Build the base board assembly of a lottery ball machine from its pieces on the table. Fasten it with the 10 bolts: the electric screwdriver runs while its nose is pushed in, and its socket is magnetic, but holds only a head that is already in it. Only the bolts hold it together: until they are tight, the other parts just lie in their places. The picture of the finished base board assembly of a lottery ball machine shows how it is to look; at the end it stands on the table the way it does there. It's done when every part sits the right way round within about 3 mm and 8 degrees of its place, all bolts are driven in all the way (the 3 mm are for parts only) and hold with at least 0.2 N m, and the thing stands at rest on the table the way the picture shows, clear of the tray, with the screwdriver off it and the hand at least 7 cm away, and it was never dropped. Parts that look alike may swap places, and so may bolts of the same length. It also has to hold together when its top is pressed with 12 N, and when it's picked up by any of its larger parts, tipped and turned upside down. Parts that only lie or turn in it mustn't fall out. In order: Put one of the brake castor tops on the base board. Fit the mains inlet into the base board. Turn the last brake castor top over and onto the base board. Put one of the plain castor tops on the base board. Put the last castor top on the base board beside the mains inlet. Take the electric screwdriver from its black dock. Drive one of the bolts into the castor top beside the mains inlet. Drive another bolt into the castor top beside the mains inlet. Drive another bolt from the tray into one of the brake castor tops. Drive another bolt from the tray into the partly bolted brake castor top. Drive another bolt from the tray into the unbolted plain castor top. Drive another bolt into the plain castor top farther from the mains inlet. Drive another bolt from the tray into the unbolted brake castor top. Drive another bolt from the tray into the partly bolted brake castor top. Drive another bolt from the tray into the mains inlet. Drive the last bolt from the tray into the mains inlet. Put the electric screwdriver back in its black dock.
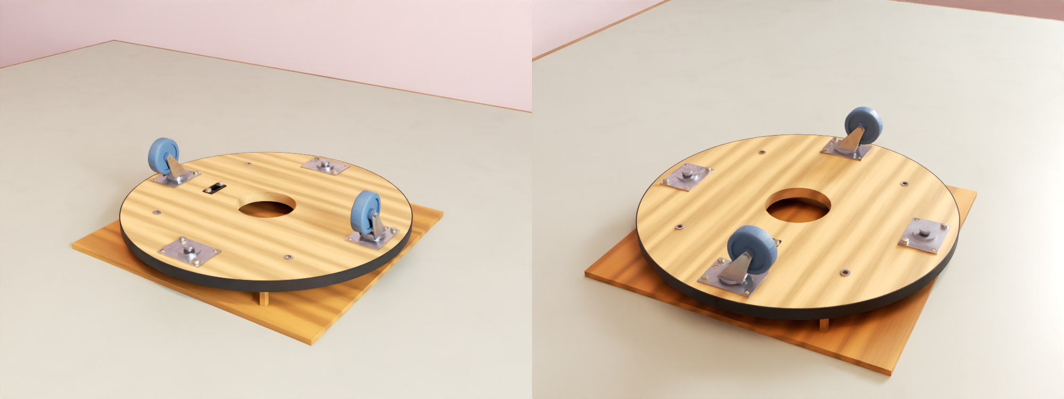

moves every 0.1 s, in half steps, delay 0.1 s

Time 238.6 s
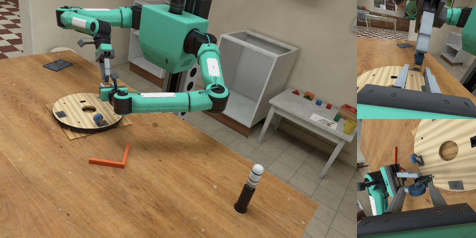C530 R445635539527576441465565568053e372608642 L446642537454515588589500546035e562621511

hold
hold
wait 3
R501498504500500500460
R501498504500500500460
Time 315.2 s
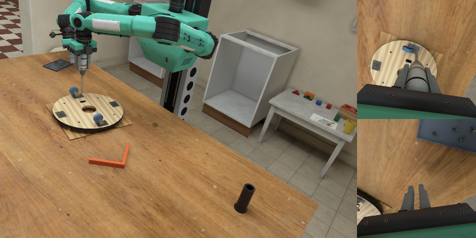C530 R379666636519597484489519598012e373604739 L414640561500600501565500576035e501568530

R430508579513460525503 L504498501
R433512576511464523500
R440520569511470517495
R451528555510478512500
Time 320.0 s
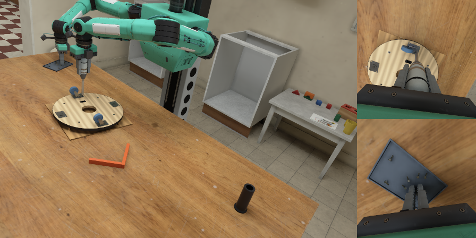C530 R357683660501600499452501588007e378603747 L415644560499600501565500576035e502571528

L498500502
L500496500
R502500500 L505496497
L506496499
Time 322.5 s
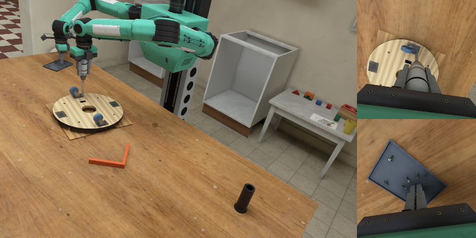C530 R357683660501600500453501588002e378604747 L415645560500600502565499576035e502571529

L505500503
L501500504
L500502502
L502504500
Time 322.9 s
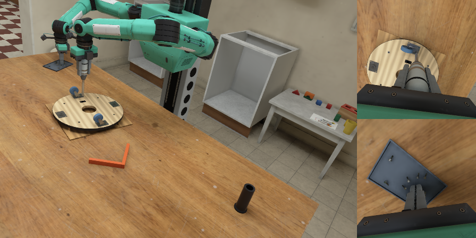C530 R357683660501600500453501588002e378604747 L415645561500600500565500576035e502570529

L504508499
L504510499
hold
L502508500
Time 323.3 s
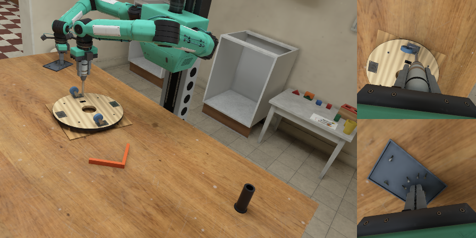C530 R357683660501600500453501588002e378604747 L416646560499600501565500576035e502571529

hold
hold
hold
hold
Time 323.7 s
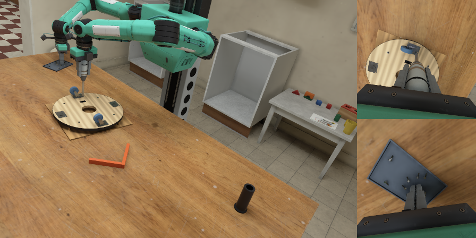C530 R357683660501600499453501588002e378604747 L416646560500600501565500576035e502571529

hold
L504506501
hold
L502506500
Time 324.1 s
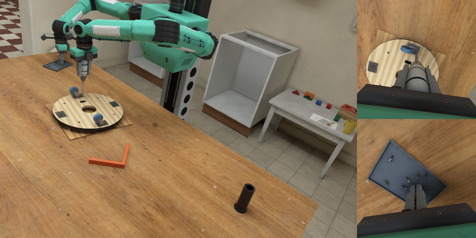C530 R357683660501600500453501588002e378604747 L416646560499600501565500576035e502571529

hold
L502508500
hold
hold
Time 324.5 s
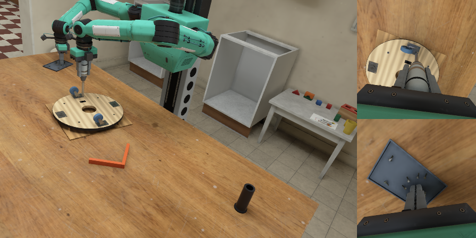C530 R357683660501600499453501588002e378604747 L415647560500600501565500576035e501571529

hold
hold
hold
L502508498
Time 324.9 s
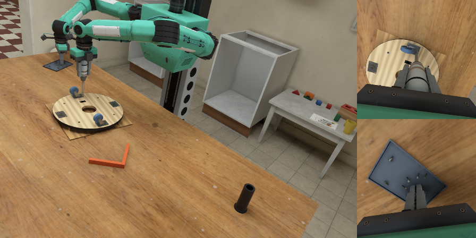C530 R357683660501600499453501588002e378604747 L416647560500600501565500576035e501571529

hold
hold
hold
hold
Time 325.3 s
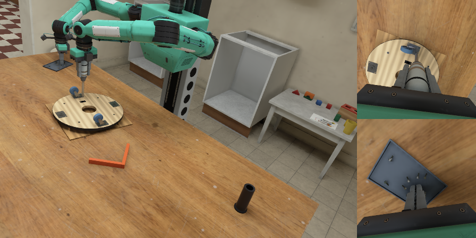C530 R357683660501600499453501588002e378604747 L415647560500600501565499576035e501572529

hold
L502508500
hold
hold
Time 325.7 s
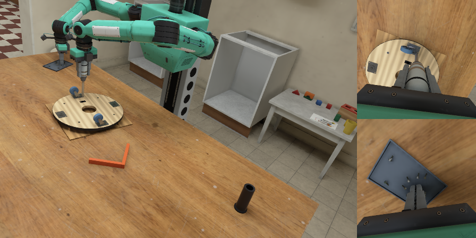C530 R357683660501600499453501588002e378604747 L415647560500600501565499576035e501572529

L504506501
hold
hold
hold
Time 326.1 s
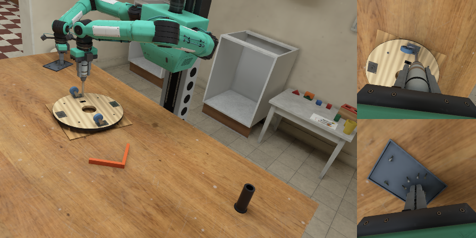C530 R357683660501600500453501588002e378604747 L416647560499600501565500576035e502572529

hold
hold
hold
hold
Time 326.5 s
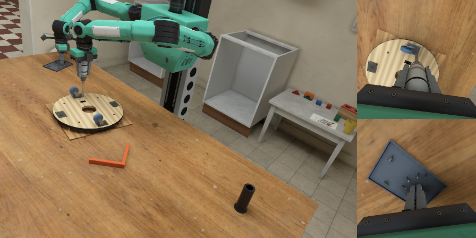C530 R357683660501600499453501588002e378604747 L416647560500600501565500576035e501572529

L504506499500500500500
hold
hold
hold
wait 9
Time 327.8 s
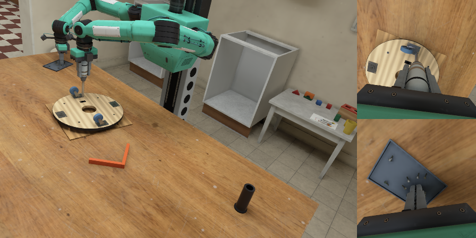C530 R357683660501600499453501588002e378604747 L416647560499600501565500576035e502572529

hold
R502498500 L502504500
R502484498 L502494500
R507470495500502500500 L504480501
R520458482498506498500 L511462504503496505500
R538454465495512495500 L523444509507488508500
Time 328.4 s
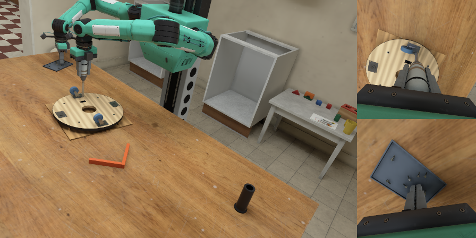C530 R357680659501600499453501588002e378603748 L415646560500600501565500576035e502571529

R556458447492520490500e483498474 L542444515515476516500
R568468433489528485500 L557452522524464522500
R574478422488534479500 L566464526533456526500
R576484420489538475500e473512453 L569474529538454524500
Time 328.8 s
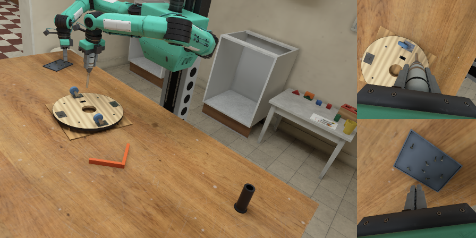C530 R370671646509599492470511595002e374604741 L425634564485598513547496588035e522566520

R575486418487542473500 L567478531539458521500
R575486418488544471500 L563482532535464518500
R578490421491544467500 L553494530528472512500
R576490420493544466500e478514448 L537502526521482509500
